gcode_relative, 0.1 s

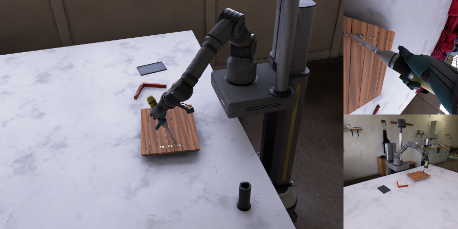R 468 205 916, -6 -78 -63, 90 23 -37, 0, tips 57 80 65, 18 26 64, 4 24 52. Base. Camera 575 1418 1802, -10 -80 -59, -98 18 -6

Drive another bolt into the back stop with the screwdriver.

G91 G1 X-7.7 Y4.2 Z3.5 A-1.8 B-3.1 C0.2 S0.0
